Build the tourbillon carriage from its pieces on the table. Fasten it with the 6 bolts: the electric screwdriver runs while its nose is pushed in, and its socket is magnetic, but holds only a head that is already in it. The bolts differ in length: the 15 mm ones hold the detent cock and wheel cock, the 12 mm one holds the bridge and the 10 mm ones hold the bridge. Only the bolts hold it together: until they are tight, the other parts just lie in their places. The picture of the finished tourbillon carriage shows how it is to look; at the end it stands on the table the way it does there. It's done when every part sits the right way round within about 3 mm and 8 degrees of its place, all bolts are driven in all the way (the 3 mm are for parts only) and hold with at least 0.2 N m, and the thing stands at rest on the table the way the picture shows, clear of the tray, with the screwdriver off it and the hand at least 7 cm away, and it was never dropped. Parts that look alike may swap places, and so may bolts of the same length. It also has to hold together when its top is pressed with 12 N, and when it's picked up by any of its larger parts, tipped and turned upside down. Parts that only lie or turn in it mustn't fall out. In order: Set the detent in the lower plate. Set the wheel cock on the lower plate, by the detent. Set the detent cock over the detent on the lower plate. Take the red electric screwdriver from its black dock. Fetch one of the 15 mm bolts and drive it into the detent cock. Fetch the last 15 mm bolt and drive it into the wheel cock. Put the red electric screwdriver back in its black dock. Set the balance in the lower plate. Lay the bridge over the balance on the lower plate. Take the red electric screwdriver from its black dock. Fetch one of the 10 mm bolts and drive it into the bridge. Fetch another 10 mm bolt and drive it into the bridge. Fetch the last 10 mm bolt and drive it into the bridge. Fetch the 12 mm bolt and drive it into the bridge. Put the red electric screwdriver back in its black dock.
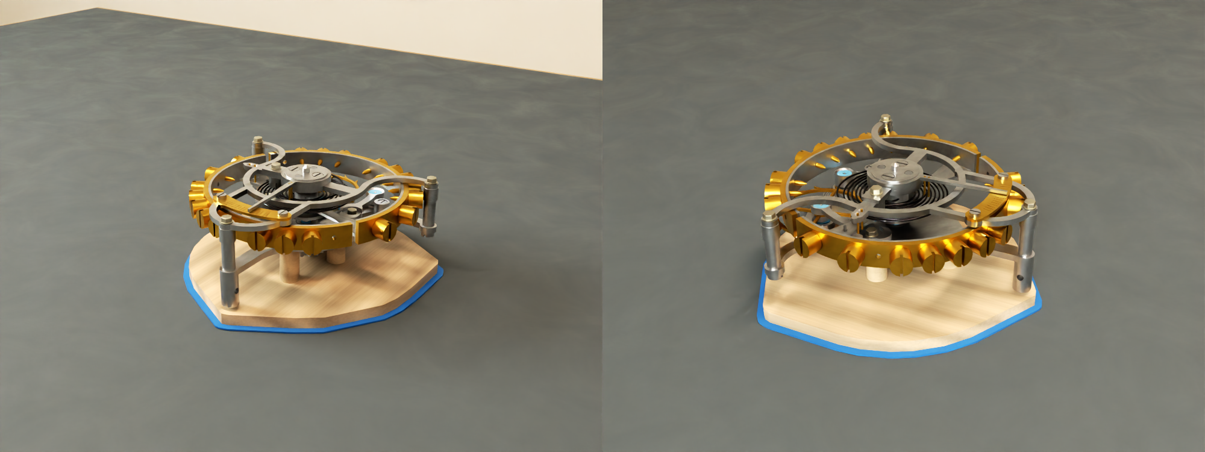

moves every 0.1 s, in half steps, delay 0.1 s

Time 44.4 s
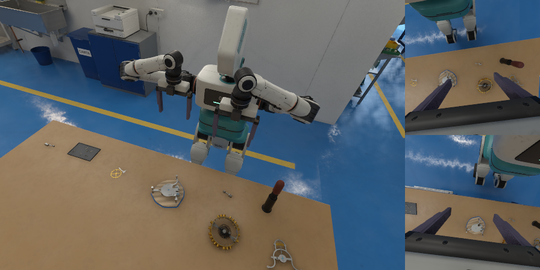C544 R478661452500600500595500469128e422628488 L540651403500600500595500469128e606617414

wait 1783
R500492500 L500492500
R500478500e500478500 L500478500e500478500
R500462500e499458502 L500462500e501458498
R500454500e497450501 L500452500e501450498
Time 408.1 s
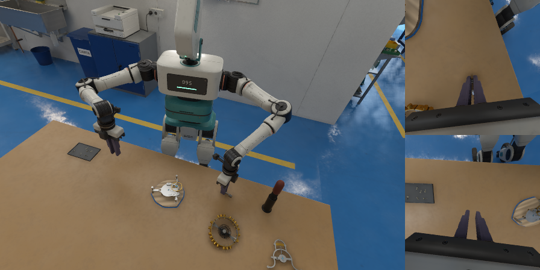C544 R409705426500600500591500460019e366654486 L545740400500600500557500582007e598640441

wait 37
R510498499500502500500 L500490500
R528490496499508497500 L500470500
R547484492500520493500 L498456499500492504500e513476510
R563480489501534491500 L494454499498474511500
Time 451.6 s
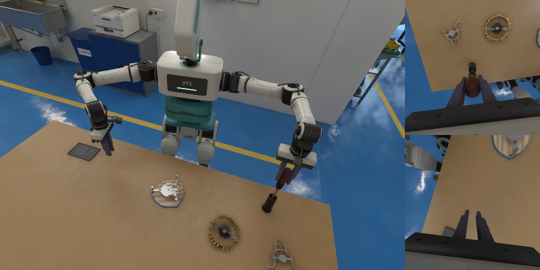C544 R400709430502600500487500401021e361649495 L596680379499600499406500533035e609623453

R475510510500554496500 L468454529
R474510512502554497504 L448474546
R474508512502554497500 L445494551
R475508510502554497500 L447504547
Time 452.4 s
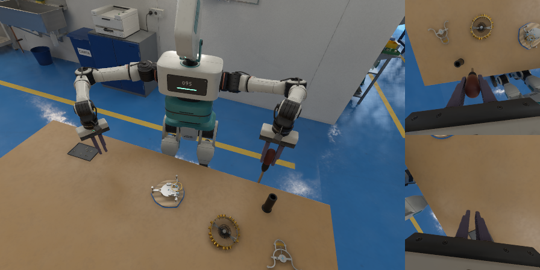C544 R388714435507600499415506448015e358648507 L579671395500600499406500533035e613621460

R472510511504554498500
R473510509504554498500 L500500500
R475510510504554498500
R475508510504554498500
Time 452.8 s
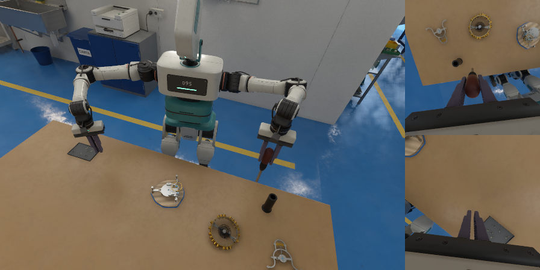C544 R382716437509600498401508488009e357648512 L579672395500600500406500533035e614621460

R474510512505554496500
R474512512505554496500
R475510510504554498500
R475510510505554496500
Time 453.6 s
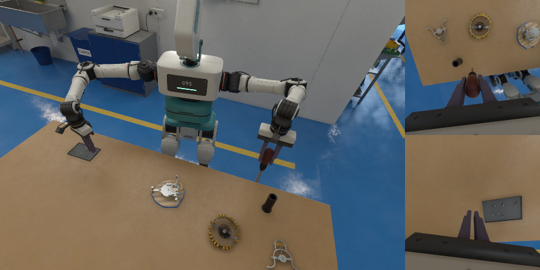C544 R371720441512599498423511563009e357647518 L579672395500600500406500533035e614621460

R476512513507554497500
R477512511507554497500
R476514509508554495500
R476516509508554495500
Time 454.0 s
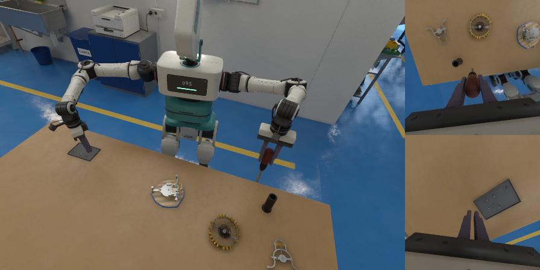C544 R365724444514599497460508591009e357646520 L579672395500600500406500533035e614621460

R476516509507554497500
R478520510507552497500
R479528508508550495500
R481536507508548495500
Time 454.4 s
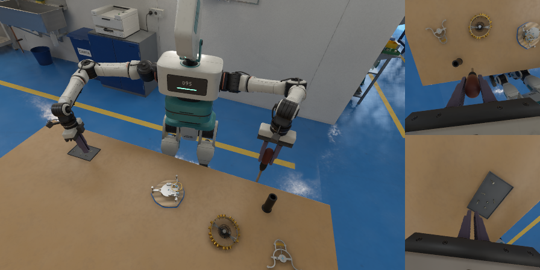C544 R359728446516599497501503600009e357646521 L579672395500600500406500533035e614621460

R490534505506532499500
R496526502
R500518500
R500512500
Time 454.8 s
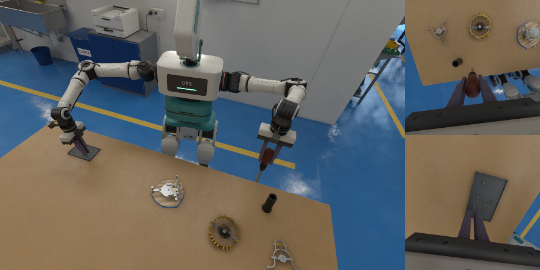C544 R357735447517598497520500598009e357648521 L579672395500600500406500533035e614621460

R498508499
R500506500
R500502500
hold
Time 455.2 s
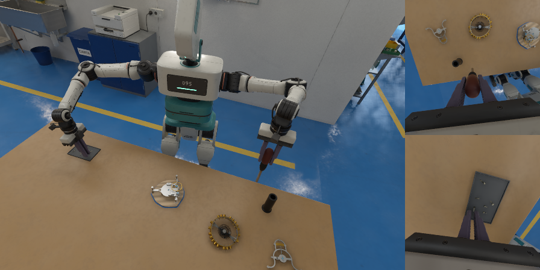C544 R357736447517599497519500598009e357648520 L579672395500600500406500533035e614621460

hold
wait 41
R499502502
R500508504
R501512506500502500500
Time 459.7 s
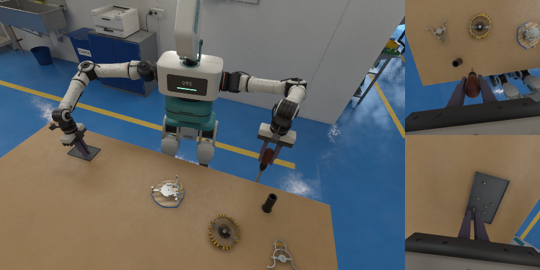C544 R357737447517599497519500598009e357648520 L579672395500600500406500533035e614621460

R501512503
R499510502
R499508502
R500506500
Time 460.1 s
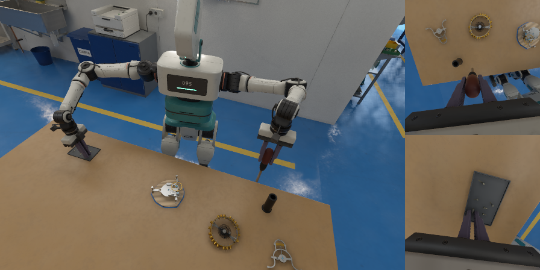C544 R357739448517599496520500598009e357648520 L579672395500600500406500533035e614621460

R500506500
hold
R499504502500500500497
hold
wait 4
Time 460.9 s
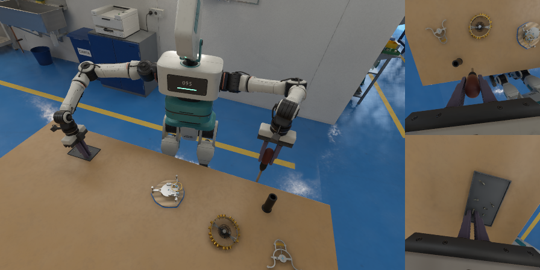C544 R357740448517598496520500598009e357648520 L579672395500600500406500533035e614621460

R500504500500500500497
R500504500500500500497
hold
hold
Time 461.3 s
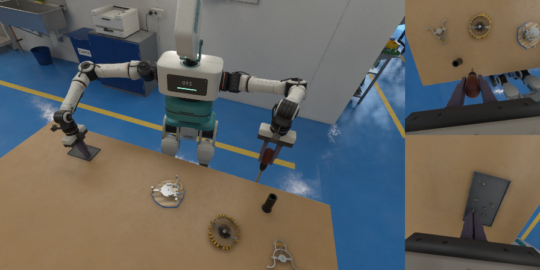C544 R357740448517599496520500598001e357648520 L579672395500600500406500533035e614621460

R500504500500500500504
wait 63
R500494500 L497498501
R500474500501498498500 L492498502
R506452499498490496500 L486498503502500501500
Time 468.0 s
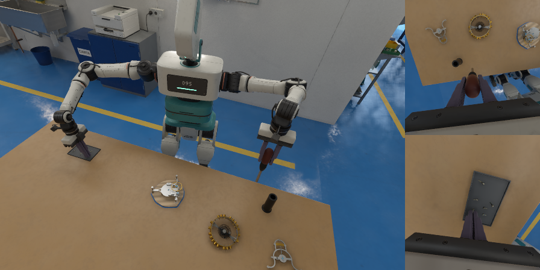C544 R357738448517599496520500598002e357648521 L578672395500600500406500533035e614621460

R524436496494476491500 L482498506501500503500
R543436491488462488500 L479496508500500504500
R557452488485454486500 L473496509501500506500
R564470488484452483500 L466498510505500508500
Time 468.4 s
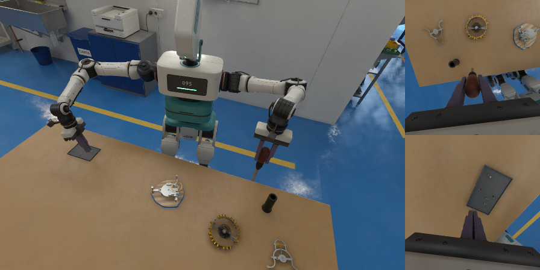C544 R366725446526596494494508600002e357645523 L573671397497600500406497533035e613621459

R568480485480452483500 L460498511504500509500
R569488486477452484500 L459496513503500511500
R570492489476454485500 L458496514503500514500
R571494487476454485500 L454498514505500515500
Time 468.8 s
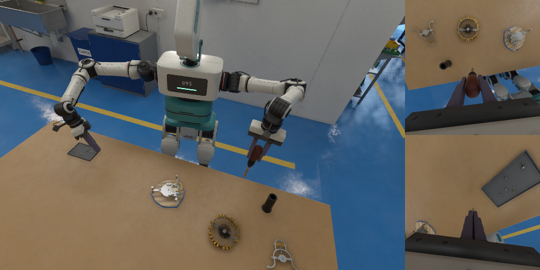C544 R379721443538592491464523590002e357646523 L566671399490599503406489533035e612621458

R570496485473454486500 L454498514504500512500
R569496486472456485500 L454496514504500512500
R569496486471456487500 L453494516503500514500
R572496486468456487500 L453496516503500514500e498498499
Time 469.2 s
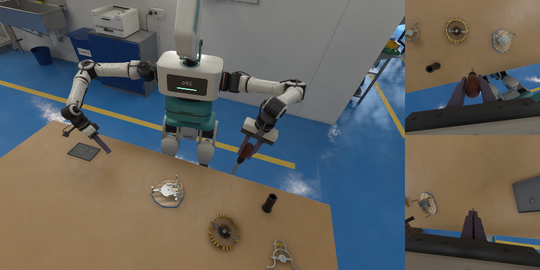C544 R397720440552584488437547562002e357647521 L554671403479597506408478532035e612622457

R571496487468458487500 L454496514505500515500
R571496487467460489500 L454496514505500515500
R569494486464462490500 L454496514503500514500
R568494488462462489500 L454496514503500514500
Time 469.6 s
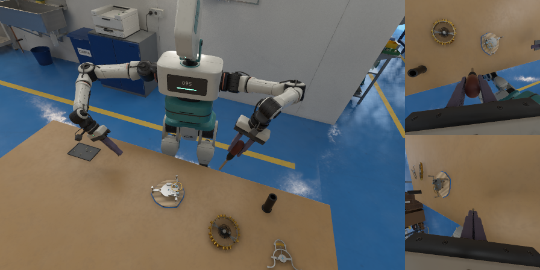C544 R411719437562577486428563531002e357649519 L545671406470595509411468531035e611622456

R568496488461462488500 L454496514504500512500
R569496486460464489500 L454496514504500512500
R568492485460466489500e503514480 L454496514503500514500
R568490485457468490500 L456496515503500514500e498500496
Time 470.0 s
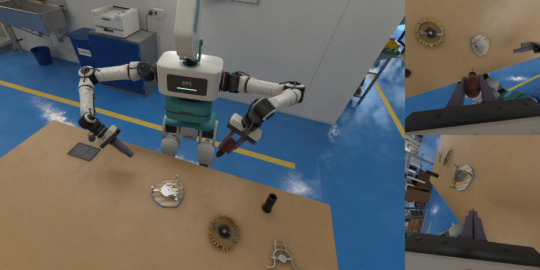C544 R428718434574566484432572485002e358654514 L533670409459591512415458530035e610624455

R568492485457468490500 L455496517505500515500
R568496488457470490500 L454496514505500515500
R567494487454472491500 L457498513504500512500
R567492487451474491500 L458498514504500512500
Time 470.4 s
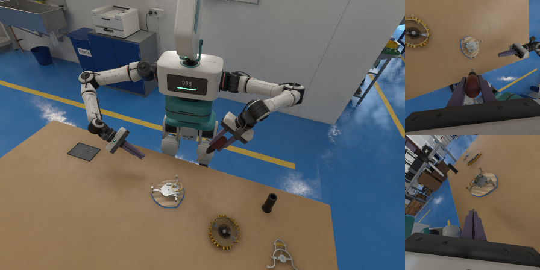C544 R444716431582554481446565446002e359659510 L523670412451586515419448529035e609624453

R568492488451474491500 L461500514504500512500
R568492488451476491500 L463500510503500511500
R567494487451478491500 L466500510503500511500
R567494487450480493500 L469502509502500508500
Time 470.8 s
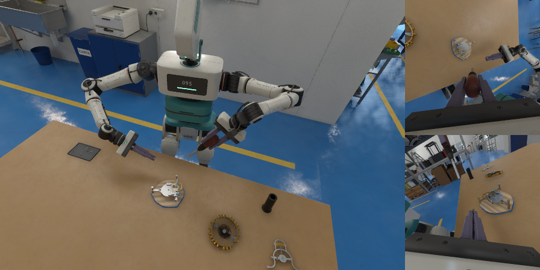C544 R459715428589541480462541417002e363668505 L515670415444581518424441527035e609626452

R567492487449482492500 L473502509502500508500
R567492487450484493500 L476502509503500507500
R567494487456486494500 L479504508501500506500
R561494488465490495500 L481504507
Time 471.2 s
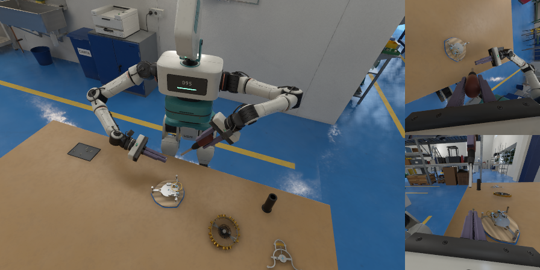C544 R474713425594528479475510404002e369679500 L509671417440578519427437526035e608627451

R550496491476494497500 L485504505501500503500e497496498
R536496491485498498500 L489504503
R517500496 L494500501501500503500
hold
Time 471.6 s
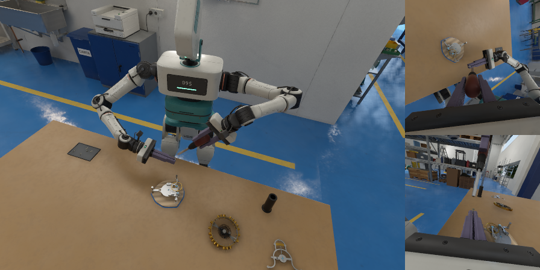C544 R482713423595524478478498402002e373684497 L506672417439577519428436526035e607627450

L500498500
hold
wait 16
L497498501498502499500
R500500500502500508500 L484496507492506490500
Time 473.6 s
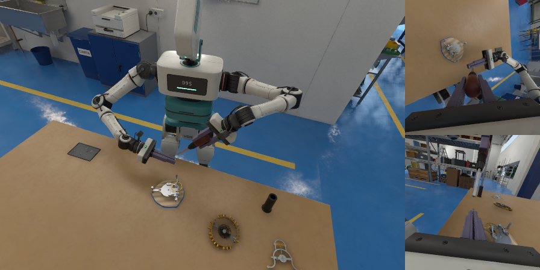C544 R482713423595524478478498402002e373684497 L506672417439577519428436526035e607627450

R499500502505500515500 L467492512487510480500
R497500501504500512500 L453490516481514470500
R497500501 L448490515476520462500
L449488518476522459500
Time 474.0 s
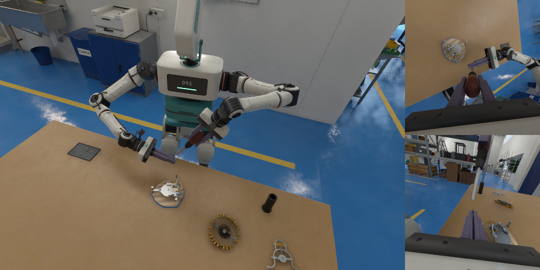C544 R482713423593531479478499402002e372680495 L499671420456589514421454540035e592616442

L451488519477524460500e383428480
L453488516481522462500
L457488513483520466500
L468490511489514477500
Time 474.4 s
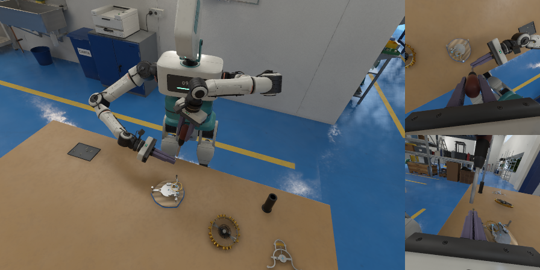C544 R481713424593531479478499402002e372680495 L489669423484599505420484557035e572604440

L480494506496508488500
L489494503499504494500
L492496502498502496500
L492496502499502497500
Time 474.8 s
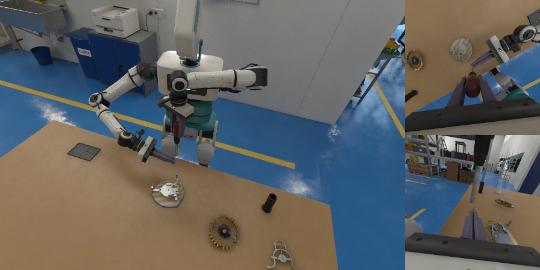C544 R482713423593531479478499402002e372680495 L483667425497600501423498564035e558600440

L497498501499502497500
L499500502
L499498502
hold
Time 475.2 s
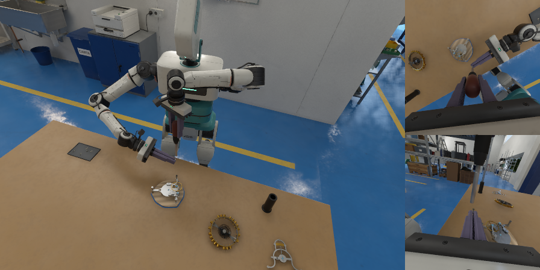C544 R481713423593531479478499402002e372680495 L483667425499600500424499565035e557600440

hold
hold
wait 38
L499500497
L498506496
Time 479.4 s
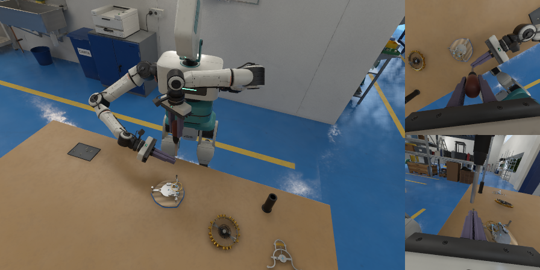C544 R481713424593531479478499402002e372680495 L483667425499600500424499565035e557600440

L499512494501498498500
L499512494
L497508493500498500500
L499508494
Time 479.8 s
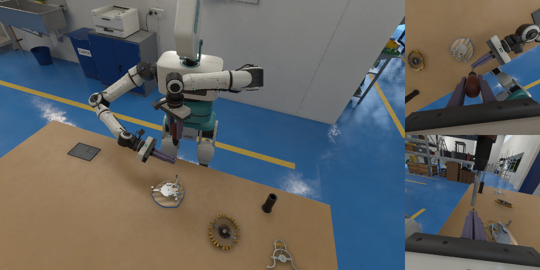C544 R481713423593531479478499402002e372680495 L482670424500600500423500564035e556601439

R500498500 L499508497499498502500
L500506500
L500504500
L503502499
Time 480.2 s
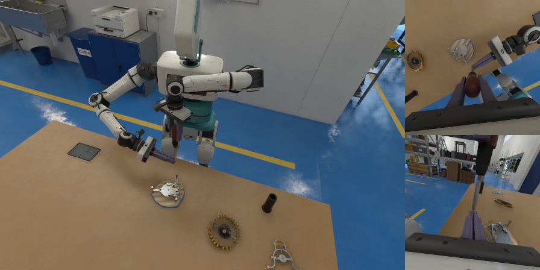C544 R481713423593531479478499402002e372680495 L482672423499600500422499563035e556602439

L502500501
L501500503
L498500503499498497500
L497500501499496497500
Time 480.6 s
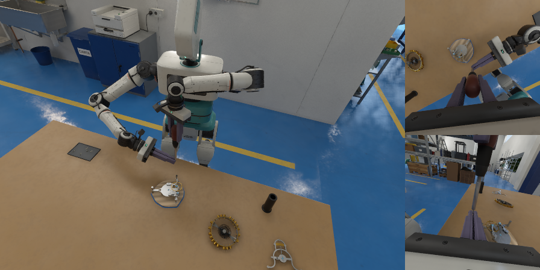C544 R481713424593531479478499402002e372680495 L482672424499600500422499563035e556602438

L498498499501496498500
L499498497502494501500
L501498498
L503498499500504500500
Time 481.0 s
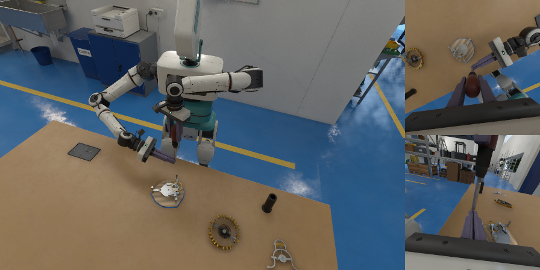C544 R481713423593531479478499402002e372680495 L482672423499600500420499560035e555602438

L502498501498510499500
L502498501498512499500
L500500500500508500500
L500500500500498500500
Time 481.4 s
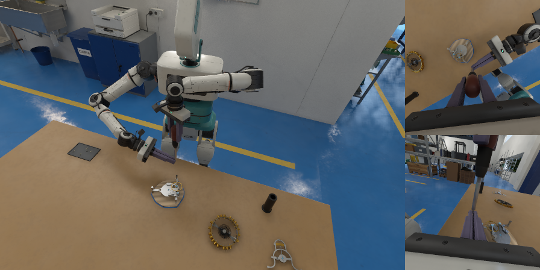C544 R481713423593531479478499402002e372680495 L482673423499600500424499565035e556602438

L500500500500492500500
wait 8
R500498500498500499500
hold
hold
